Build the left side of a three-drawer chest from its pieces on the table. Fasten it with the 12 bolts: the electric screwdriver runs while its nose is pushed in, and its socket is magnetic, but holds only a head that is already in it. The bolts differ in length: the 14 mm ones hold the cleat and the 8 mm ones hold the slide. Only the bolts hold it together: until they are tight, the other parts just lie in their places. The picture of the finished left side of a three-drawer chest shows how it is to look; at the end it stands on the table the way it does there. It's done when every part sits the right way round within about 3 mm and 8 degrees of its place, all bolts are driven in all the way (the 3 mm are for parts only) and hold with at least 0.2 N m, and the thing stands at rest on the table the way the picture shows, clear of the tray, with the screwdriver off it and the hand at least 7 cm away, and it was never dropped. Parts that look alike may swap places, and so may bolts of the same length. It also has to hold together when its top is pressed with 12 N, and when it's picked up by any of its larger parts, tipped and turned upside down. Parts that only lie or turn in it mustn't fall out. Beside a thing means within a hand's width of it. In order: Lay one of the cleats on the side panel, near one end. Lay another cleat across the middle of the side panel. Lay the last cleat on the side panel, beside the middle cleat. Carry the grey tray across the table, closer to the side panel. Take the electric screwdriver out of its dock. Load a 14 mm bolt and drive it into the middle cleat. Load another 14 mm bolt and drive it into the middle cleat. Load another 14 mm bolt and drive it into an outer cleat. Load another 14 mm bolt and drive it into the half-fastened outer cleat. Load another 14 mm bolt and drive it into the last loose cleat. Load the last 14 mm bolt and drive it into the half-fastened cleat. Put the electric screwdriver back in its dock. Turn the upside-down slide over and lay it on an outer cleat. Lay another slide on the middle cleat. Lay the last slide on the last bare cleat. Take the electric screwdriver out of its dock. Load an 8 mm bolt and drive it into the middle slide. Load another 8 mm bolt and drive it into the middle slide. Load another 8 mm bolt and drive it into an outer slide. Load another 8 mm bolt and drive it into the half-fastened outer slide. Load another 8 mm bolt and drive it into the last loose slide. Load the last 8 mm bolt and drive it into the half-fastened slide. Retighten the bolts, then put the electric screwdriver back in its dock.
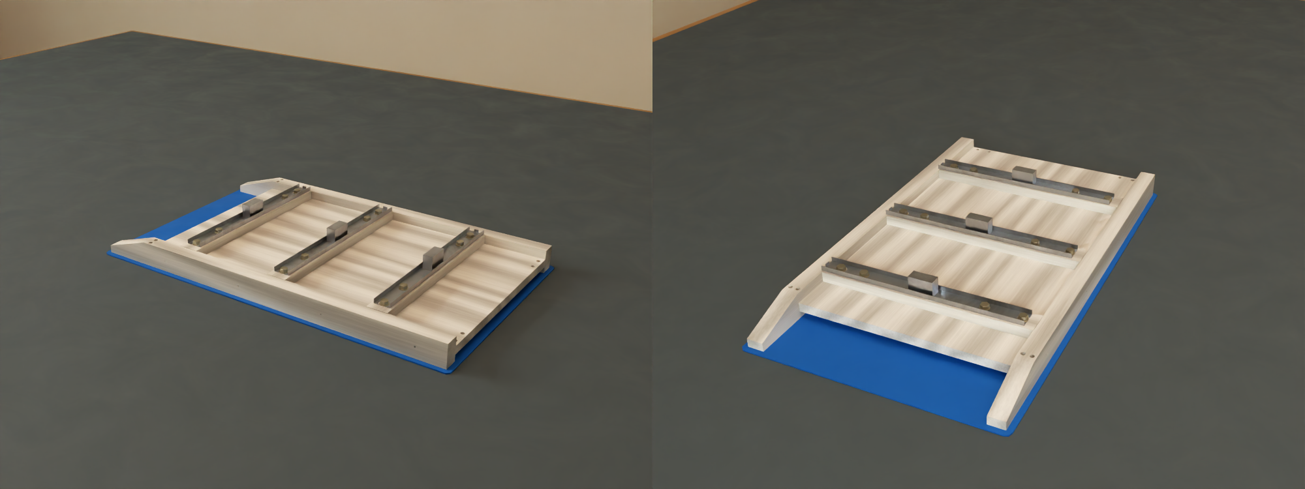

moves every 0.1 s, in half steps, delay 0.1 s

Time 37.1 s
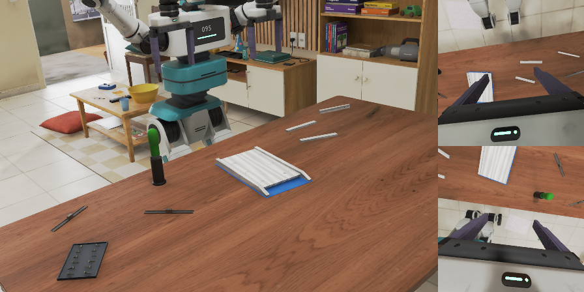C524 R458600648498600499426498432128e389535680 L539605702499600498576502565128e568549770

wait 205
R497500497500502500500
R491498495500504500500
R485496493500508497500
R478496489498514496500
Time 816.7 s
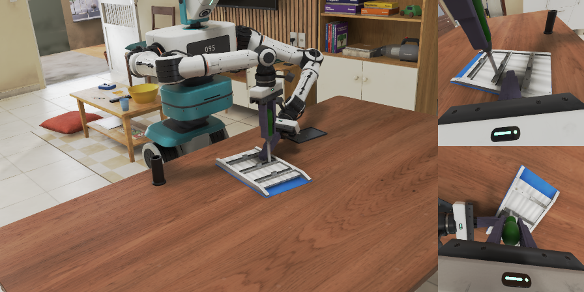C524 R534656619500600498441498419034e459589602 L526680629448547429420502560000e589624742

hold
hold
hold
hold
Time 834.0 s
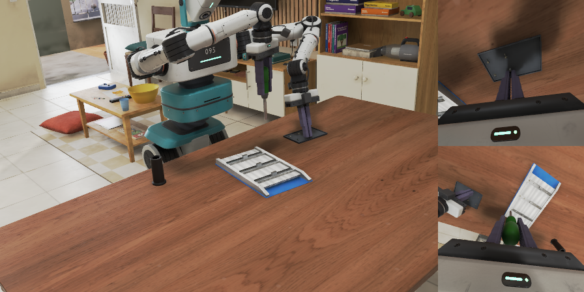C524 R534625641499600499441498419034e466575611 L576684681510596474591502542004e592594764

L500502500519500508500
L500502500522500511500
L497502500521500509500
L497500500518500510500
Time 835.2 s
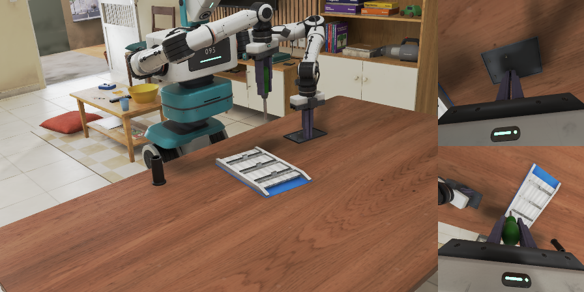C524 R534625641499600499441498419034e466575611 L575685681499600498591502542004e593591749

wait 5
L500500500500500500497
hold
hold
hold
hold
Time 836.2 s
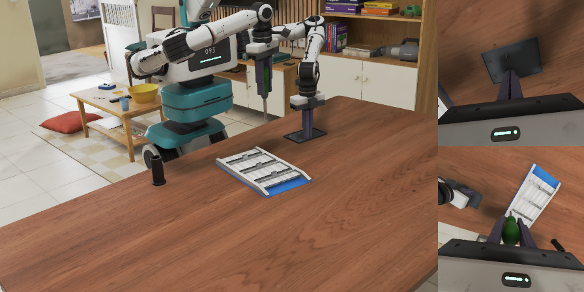C524 R534625641499600499441498419034e466575611 L575685681499600498591502542002e593591749

hold
L500500500500500500508
hold
hold
hold
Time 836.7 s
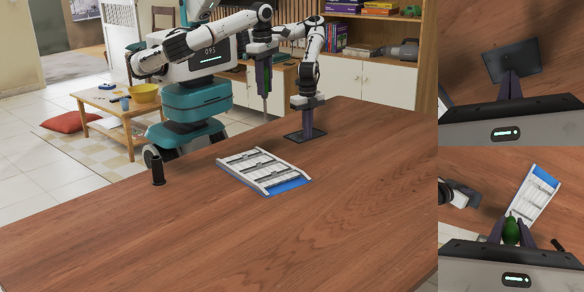C524 R534625641499600499441498419034e466575611 L575685681499600498591502542002e593591749

hold
hold
L500500500500500500508
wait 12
L500500500500500500490
R503498503 L499492502
R509498508 L499482502
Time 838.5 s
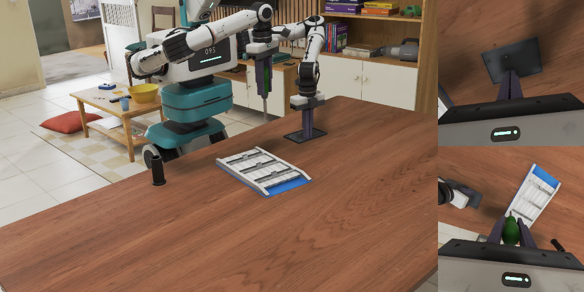C524 R534625641499600499441498419034e466575611 L575685681499600498591502542002e593591749

R522496518 L498462499499496502500e497480510
R531496528 L498440496497492503500
R537504533 L492444491491478511500
R542516534 L482462485482460519500
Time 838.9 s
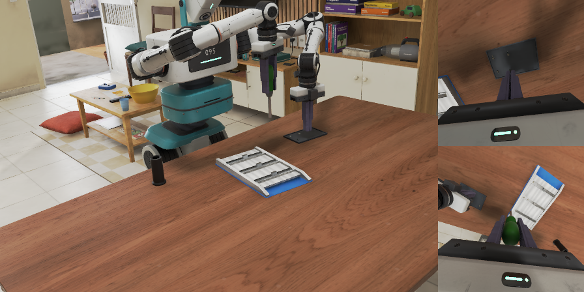C524 R538625644499600499441498419034e470575614 L575677681498600497589503545002e593588752

R534530528 L477478481477450525500
R520538517 L477486481477448531500
R509532508 L477490481480450533500e494516552
R503522503 L478488479482450534500
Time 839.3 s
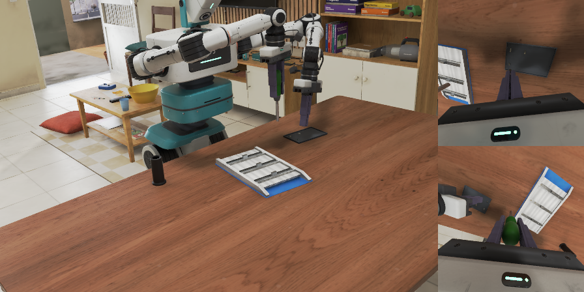C524 R545632650499600498441498419034e477578619 L570670677482596476562529573002e592591763

R502510501 L478488479485452537500
R500502500 L477490481485454540500
L477488481488454542500
L478488482490456544500
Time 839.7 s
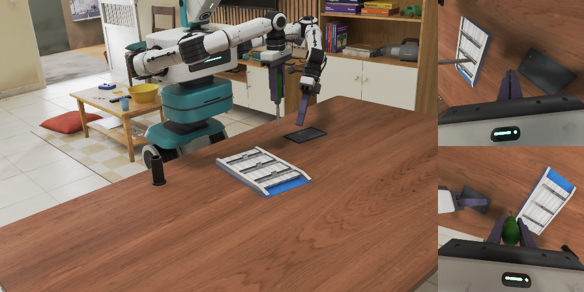C524 R545634651499600499441498419034e477579619 L566668673470586459526548583002e590595772

L480488483493458546500
L478486482493460549500
L478486482495464550500
L478484482495466553500
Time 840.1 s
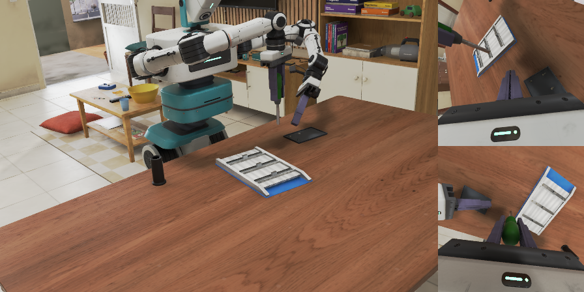C524 R545634651499600499441498419034e477579619 L560665669457568441474553581002e588599779

L478484482497468554500
L480482483498472556500
L480482483500474557500
L480480483501478558500
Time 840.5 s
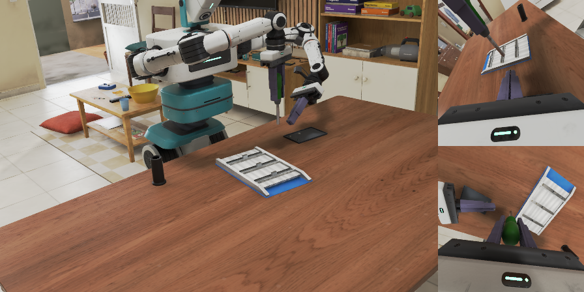C524 R545634651499600499441498419034e477579619 L556662665448547429437535570002e587603781

L478486482502484551500e499534494
L478496477501488540500
L475502474502490533500
L471512466501494524500e493562484
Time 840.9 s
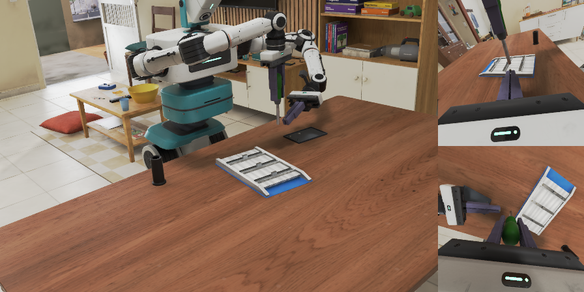C524 R545634651499600499441498419034e477579619 L551660660443529423422508561002e587610780

L468524460500496516500
L474526466e498548475
L481516476
L490508490
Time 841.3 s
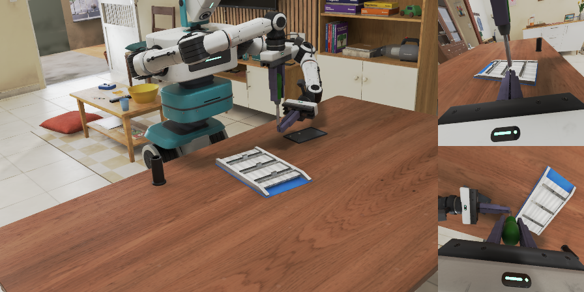C524 R545634651499600499441498419034e477579619 L545664653442523422420500559002e586622775

L497500497
L500500500
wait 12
R500500500
R500504500
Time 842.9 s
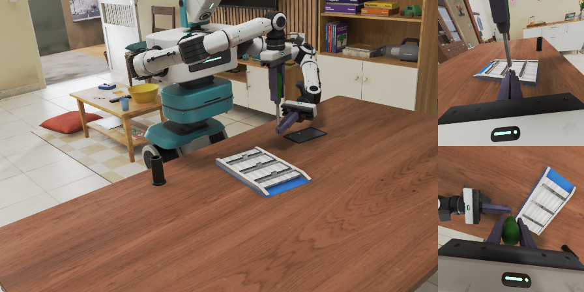C524 R545634651499600499441498419034e477579619 L544664652442523422420501559002e586624774

R498508499
R498510499
R500510500
R500508500
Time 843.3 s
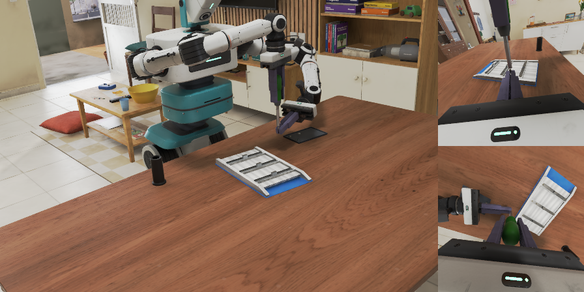C524 R545635650499600499441498419034e477580618 L544664652442523422420501559002e586624774

R500504500
R501500498
R501500498
R502500501
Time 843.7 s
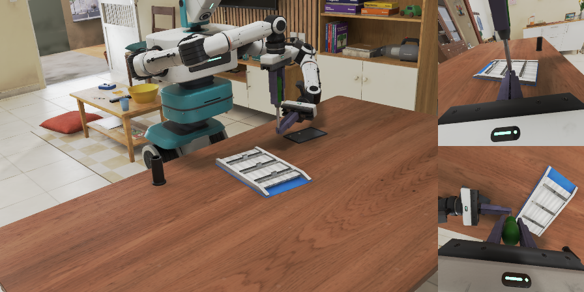C524 R545637650499600499441499419034e477581618 L544665652442524422420501559002e586624774

R500500503
R499500504
R497500503
R496502502
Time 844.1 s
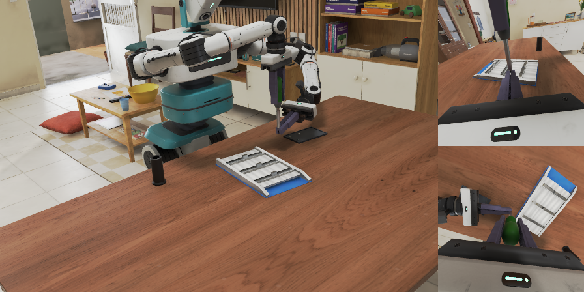C524 R546637650499600498441498419034e478581618 L544665652442524422420501559002e586624774

R497502500
R497500497
hold
R500502497
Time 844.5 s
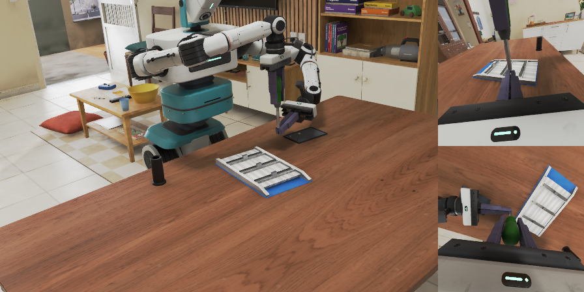C524 R545637650500600498441499419034e477581618 L544665652442524422420501560002e586624774

R501502496
R503502497
hold
R500502500
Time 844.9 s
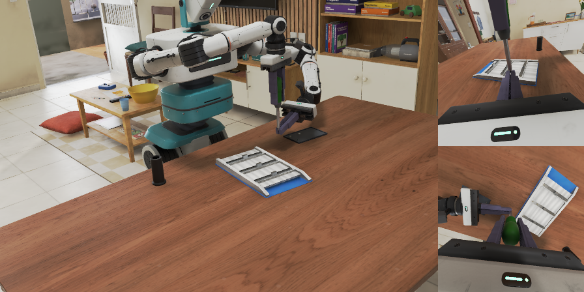C524 R545637650499600499442499419034e477581618 L544665652443524422419501559002e586624774

R499506502
R499510502
R500512500
hold
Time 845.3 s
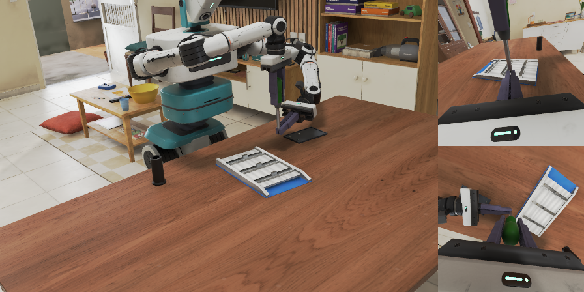C524 R545638650499600499442499419034e477581618 L544665652442524422420501559002e586624774

hold
hold
R500502500
R500496500
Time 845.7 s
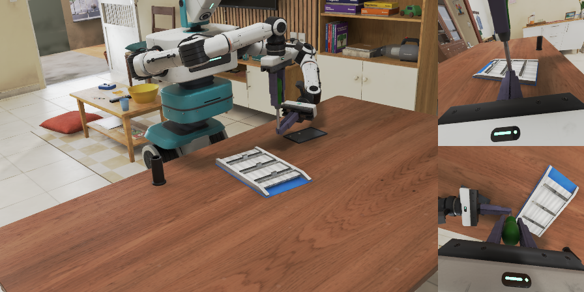C524 R545638650499600499442499419034e477581618 L544665652442524422420501559001e586623774

R500494500
hold
hold
R502500501
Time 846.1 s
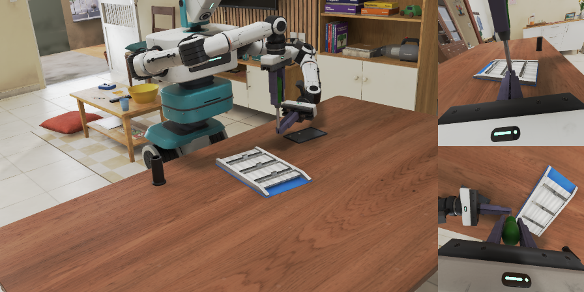C524 R545637650499600499442498419034e477581618 L544664652442524422420501559002e586624774

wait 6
L498500499500500500515
L498500499500500500509
hold
hold
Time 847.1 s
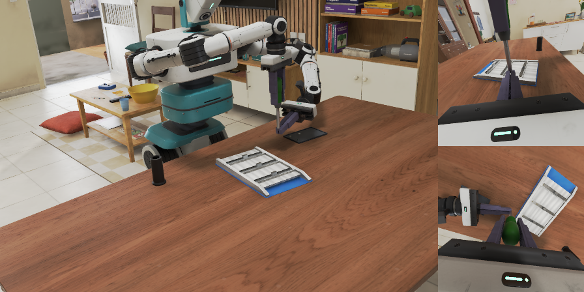C524 R545637650499600498441498419034e477581618 L544665652442524422420501559002e586624774

hold
hold
R500494500
R498486499
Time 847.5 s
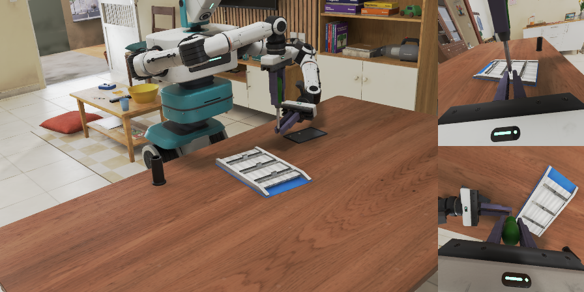C524 R546637650499600499441498419034e477581618 L544664652442524422420501559011e586624774

R497478500
R499476502
R500478500
R500486500
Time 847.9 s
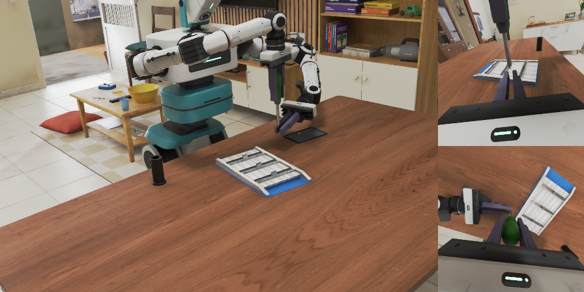C524 R545633650499600499441498419034e477579618 L544664652442524422420501559011e586624774

hold
hold
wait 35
R498500493 L505498507
R494504482 L510496510500500500503e495500512
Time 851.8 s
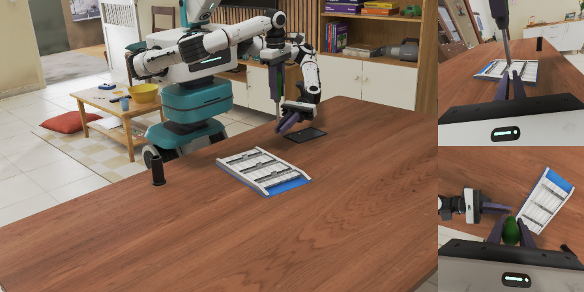C524 R545632650499600499441498419034e477579619 L544665652442524422420501559011e586624774

R490506465 L506494492501500498500
R485508449 L500498466505500497500e505512473
R479512431 L492504441508500494495e506524448
R471514419 L484508425509500492494
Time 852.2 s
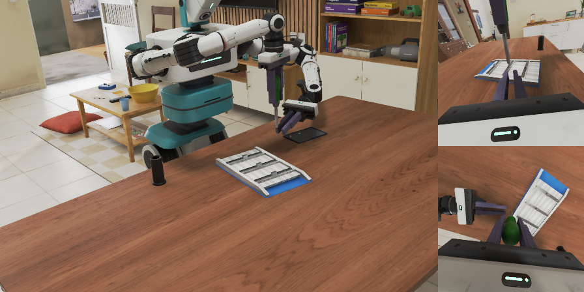C524 R543634641499600499442498419034e473580615 L545664648443527422420501560014e586625772

R469514412 L482508415509500492500
R473516410 L483508414509500492500
R475516411 L486506410509498492500
R470516413 L486506408511498493495
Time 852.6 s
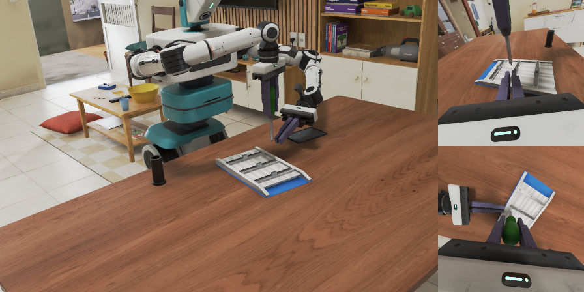C524 R536638622499600499442499419034e463583607 L541666629444535425420501560005e589627754

R470514410 L483504408509498492500
R471514409 L480504411509498492500
R473514413 L482504418509500492500
R475516420 L484506425509500492500
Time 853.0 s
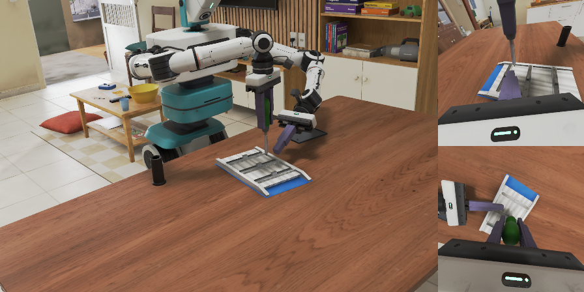C524 R530642602499600499442499419034e455586601 L537667609446543428420501560000e588623731

R480524439 L486516442
R488532459 L485526459503498497500
R494530479e491508495 L488528477
R495520493 L492520488
